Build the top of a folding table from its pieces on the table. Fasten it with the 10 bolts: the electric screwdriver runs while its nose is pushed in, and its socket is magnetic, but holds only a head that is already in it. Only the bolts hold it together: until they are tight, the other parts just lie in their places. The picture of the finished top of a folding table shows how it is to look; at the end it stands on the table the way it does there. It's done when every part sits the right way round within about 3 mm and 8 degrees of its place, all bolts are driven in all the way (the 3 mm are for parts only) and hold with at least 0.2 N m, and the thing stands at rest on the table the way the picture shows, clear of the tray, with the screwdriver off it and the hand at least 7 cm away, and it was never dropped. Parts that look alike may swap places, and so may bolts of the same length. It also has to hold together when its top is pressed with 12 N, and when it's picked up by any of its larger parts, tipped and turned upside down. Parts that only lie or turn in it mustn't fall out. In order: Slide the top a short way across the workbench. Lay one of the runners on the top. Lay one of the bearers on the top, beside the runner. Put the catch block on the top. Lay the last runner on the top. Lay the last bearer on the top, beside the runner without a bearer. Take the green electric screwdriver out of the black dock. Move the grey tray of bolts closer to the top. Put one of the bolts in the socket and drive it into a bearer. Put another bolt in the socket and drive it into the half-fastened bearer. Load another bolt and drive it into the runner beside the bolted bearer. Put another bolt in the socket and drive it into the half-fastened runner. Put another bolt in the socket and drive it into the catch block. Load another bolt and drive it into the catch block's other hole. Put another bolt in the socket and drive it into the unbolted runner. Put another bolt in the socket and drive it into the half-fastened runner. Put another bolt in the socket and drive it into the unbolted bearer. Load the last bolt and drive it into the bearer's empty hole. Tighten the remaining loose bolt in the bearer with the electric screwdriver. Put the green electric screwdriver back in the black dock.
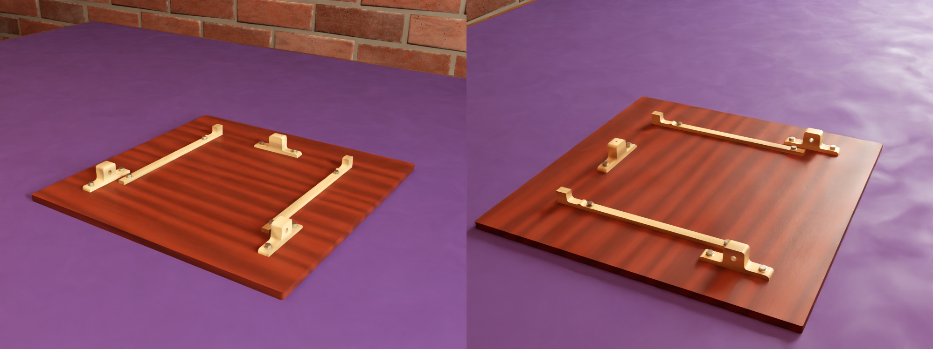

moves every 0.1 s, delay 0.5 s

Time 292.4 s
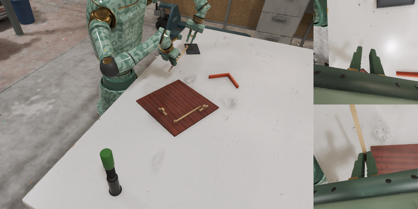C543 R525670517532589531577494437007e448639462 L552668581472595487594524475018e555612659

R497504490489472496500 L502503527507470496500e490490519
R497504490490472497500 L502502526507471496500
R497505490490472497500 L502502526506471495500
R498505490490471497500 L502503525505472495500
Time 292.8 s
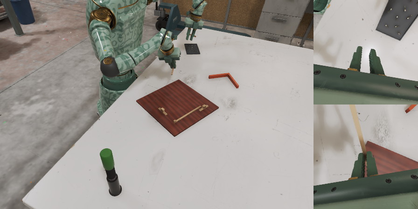C543 R523672512527592527595480476007e448640462 L553670592481598491596520520018e552607668

R498505490490471497500 L501502522504475496500
R497505490491471498500 L501501518503479497500
R497505490491471498500 L501501512502486497500
R497504490492470499500 L500501507501492498500
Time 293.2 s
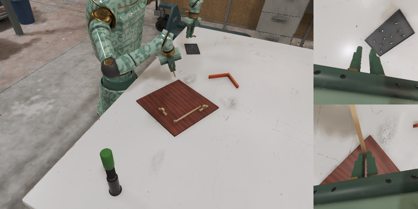C543 R523674508522595522594473520007e449641463 L555671603491599495578511561018e548604677

R497504490492470499500 L500500504
R498504490492470499500e502507503 L500499501500499500500
R498504490493471500500
R497505490493471500500
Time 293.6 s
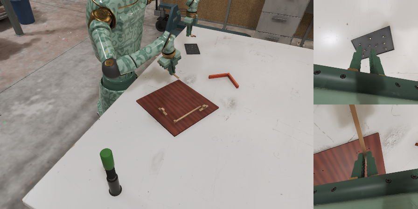C543 R522677504517597517575476561007e449642463 L555672613498600498551502586018e544603684

R497505490494470500500
R497505490494470501500
R497504490494470502500
R497504490495470502500
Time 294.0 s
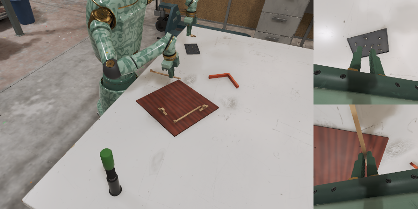C543 R521678499512598512541484590007e450644464 L555672615500600499544501590018e543603685

R497505490496471502500
R497507491496472502500
R498510493496476501500
R499514495497482501500
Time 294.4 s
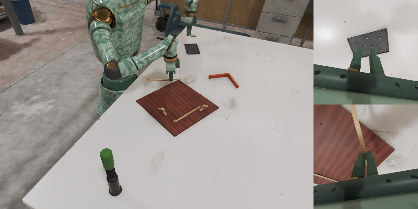C543 R520681495507599507498493600007e451645465 L555672615500600499544501590018e543603685

R499516497498488501500e499516507
R499517498499493501500
R499513499
R499508499
